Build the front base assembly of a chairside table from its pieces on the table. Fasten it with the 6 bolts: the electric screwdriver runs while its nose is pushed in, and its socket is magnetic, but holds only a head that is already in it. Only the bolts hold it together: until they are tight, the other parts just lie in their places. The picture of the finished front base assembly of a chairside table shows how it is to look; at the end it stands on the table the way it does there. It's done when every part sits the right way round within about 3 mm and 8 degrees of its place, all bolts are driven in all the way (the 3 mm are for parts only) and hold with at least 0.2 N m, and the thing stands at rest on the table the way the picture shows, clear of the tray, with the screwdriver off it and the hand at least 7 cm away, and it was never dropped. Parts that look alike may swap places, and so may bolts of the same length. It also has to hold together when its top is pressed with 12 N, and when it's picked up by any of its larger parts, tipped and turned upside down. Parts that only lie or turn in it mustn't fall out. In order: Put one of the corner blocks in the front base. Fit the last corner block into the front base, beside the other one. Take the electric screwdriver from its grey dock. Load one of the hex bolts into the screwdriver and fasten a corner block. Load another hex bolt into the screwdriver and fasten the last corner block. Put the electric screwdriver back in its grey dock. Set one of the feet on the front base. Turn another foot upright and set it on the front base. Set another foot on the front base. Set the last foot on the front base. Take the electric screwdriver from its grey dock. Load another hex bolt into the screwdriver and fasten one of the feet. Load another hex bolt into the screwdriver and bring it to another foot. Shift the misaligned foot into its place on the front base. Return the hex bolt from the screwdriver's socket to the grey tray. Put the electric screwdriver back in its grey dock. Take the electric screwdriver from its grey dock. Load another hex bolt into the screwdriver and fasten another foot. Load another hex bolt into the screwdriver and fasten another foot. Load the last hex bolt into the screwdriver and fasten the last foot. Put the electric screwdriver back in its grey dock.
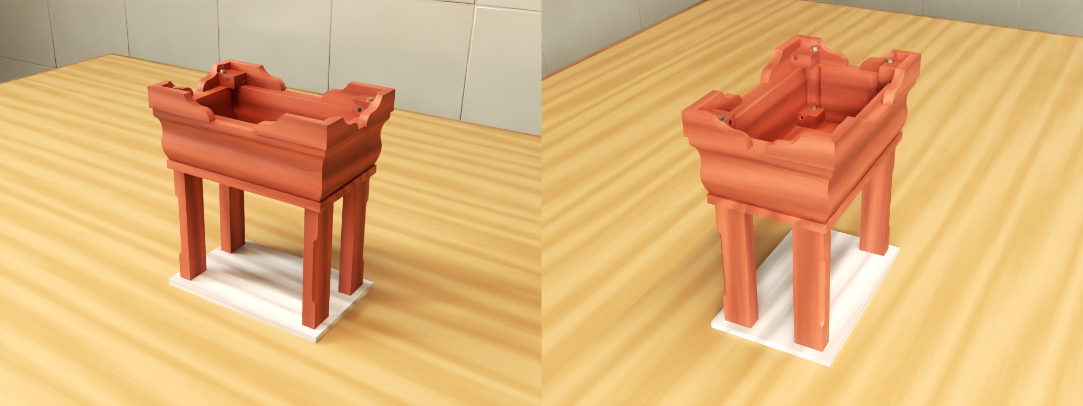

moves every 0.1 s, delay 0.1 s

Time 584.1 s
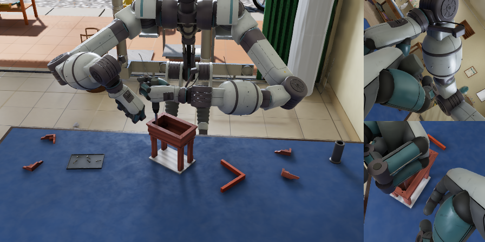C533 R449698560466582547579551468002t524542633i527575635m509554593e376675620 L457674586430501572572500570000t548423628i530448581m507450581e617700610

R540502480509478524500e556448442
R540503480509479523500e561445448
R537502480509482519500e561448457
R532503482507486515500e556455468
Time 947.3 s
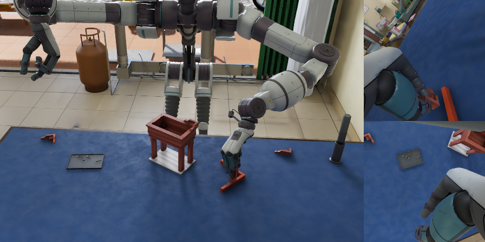C533 R372637533452567444560572535007t522538653i523578655m509555593e350620646 L552739523513597477561510578000t522451652i524428654m509445579e651667625

L530510483498489500500
L525512486498492500500
L515515492
L507516496
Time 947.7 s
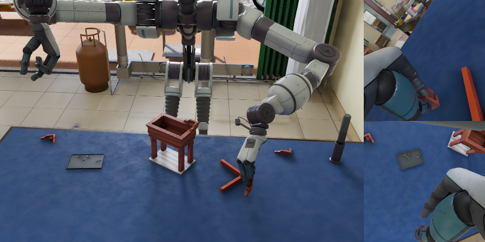C533 R372637533452567444560572535007t522538653i523578655m509555593e350620646 L564743516515596477549513586000t522451652i524428654m509445579e652670627

L501511500500500499500e499502498
hold
hold
L500500500
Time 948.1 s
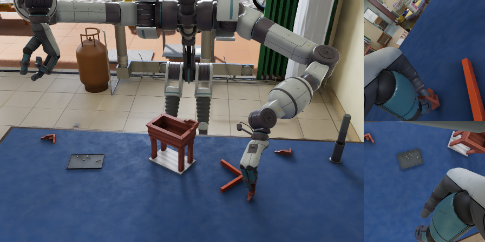C533 R372637533452567444560572535007t522538653i523578655m509555593e350620646 L565746516516596477549512586000t522451652i524428654m509445579e652670626

hold
hold
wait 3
L499501500
L499503500
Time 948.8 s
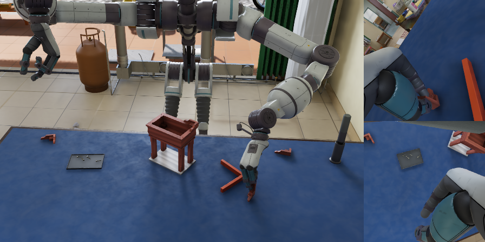C533 R372637533452567444560572535007t522538653i523578655m509555593e350620646 L565746516516596477549512586000t522451652i524428654m509445579e652670626

L500503500
L500503500
L500502500
L500503500
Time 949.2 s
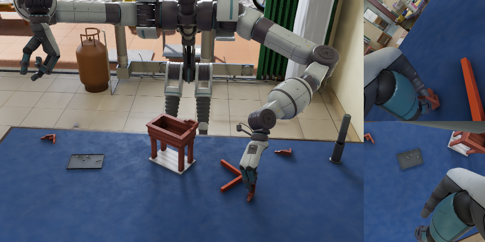C533 R372637533452567444560572535007t522538653i523578655m509555593e350620646 L564748516516596477549512586000t522451652i524428654m509445579e652671626

L500502499
L500503499
L500502499
L500502500
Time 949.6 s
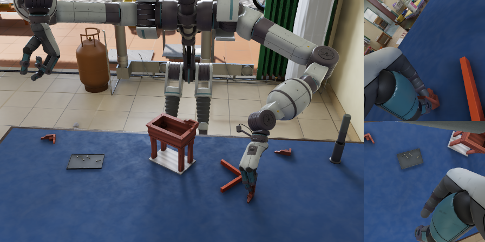C533 R372637533452567444560572535007t522538653i523578655m509555593e350620646 L564749515516596477549512586000t522451652i524428654m509445579e651672626

L500500500
hold
hold
hold
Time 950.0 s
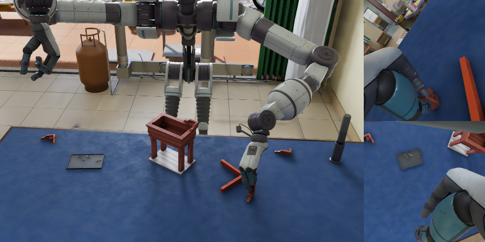C533 R372637533452567444560572535007t522538653i523578655m509555593e350620646 L564748515516596477549512586000t521451652i524428654m509445579e651672626

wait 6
Lt501492498i501507498
Lt501497499i501503499
Lt500501500i500499500
hold
Lt500501500
Lt500501500i500499500
Lt500502500i499498500
Lt500507500i499494500m500500502
Lt500508500i499494500m500501506
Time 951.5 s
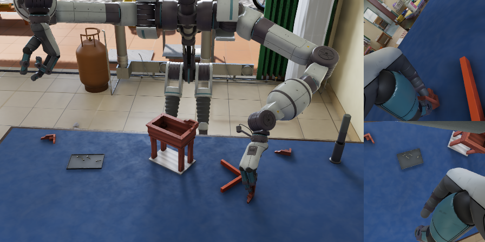C533 R372637533452567444560572535007t522538653i523578655m509555593e350620646 L564748515516596477549512586000t521454652i524425654m509445579e651672626

Lt500507501m500501505
Lt500504501m500501509
L500492500i500501501m500500506
L500482501t500501500m500499505
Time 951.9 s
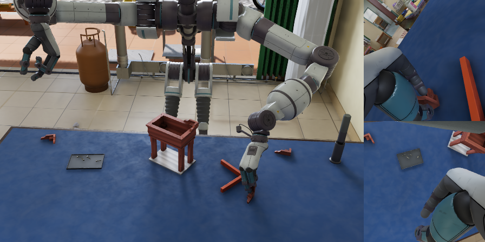C533 R372637533452567444560572535007t522538653i523578655m509555593e350620646 L564748515516596477549512586009t521462653i523419654m509446587e651671626

L501476503m500500503
L503479506m499500503
L503486505
L502493502m500500502
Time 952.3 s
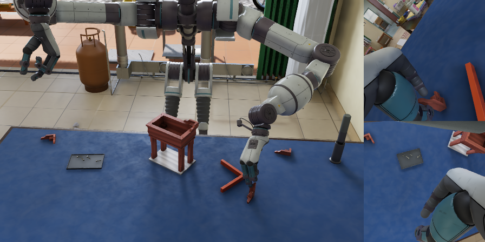C533 R372637533452567444560572535007t522538653i523578655m509555593e350620646 L565740517516596477549512586009t521463653i523420655m509446591e654668628

hold
hold
hold
hold
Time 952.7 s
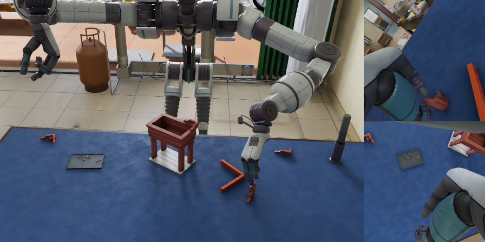C533 R372637533452567444560572535007t522538653i523578655m509555593e350620646 L565739517516596477549512586009t521463653i523421655m509446593e654668628

L500500500
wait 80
L499498500498500498500
L498492500495500494500
L496488501491499488500
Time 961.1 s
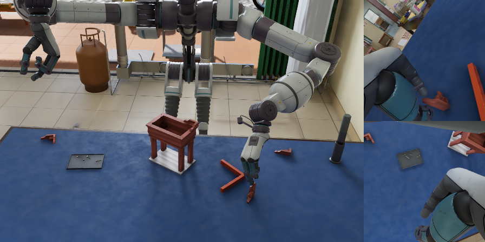C533 R372637533452567444560572535007t522538653i523578655m509555593e350620646 L565738517519595474550513586009t521463653i523421655m509446593e654668627

L495490501487499482500
L493496500485498477500e486510485
L492504498485498475500
L492509497487497478500
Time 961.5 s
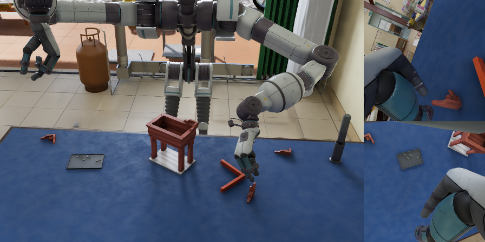C533 R372637533452567444560572535007t522538653i523578655m509555593e350620646 L564734516544579458552516584009t521463653i523421655m509446593e649672622

L496515499492498486500
L499515500
hold
L501503500
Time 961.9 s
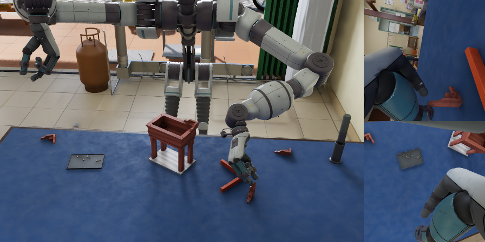C533 R372637533452567444560572535007t522538653i523578655m509555593e350620646 L563739515554570453553515584009t521463653i523421655m509446593e645677620

hold
L500501500
hold
hold
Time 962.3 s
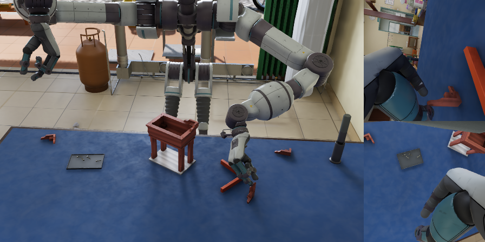C533 R372637533452567444560572535007t522538653i523578655m509555593e350620646 L563739515554570453553515584009t521463653i523421655m509446593e645677620

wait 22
L498504501501500500500
L497510503
L497516503501500500500e496504497
L498517501
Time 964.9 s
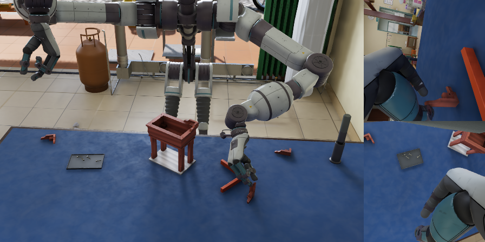C533 R372637533452567444560572535007t522538653i523578655m509555593e350620646 L562742516554570454553514584009t521463653i523421655m509446593e644678619

L500515499
L502512498
L503508498
L502505499
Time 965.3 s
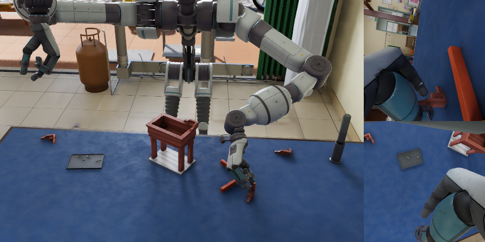C533 R372637533452567444560572535007t522538653i523578655m509555593e350620646 L563748516554570454553514584009t521463653i523421655m509446593e643680619

L501503500
hold
Li500502500
Lt501496500i501506500
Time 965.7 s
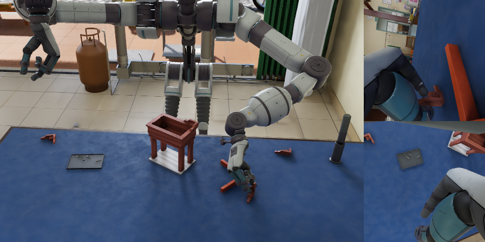C533 R372637533452567444560572535007t522538653i523578655m509555593e350620646 L563749516554570454553514584009t521463653i523421655m509446593e643680619

Lt501495500i501507500
Lt500495500i501507500
Lt500496500i501507500
Lt500496500i501507500
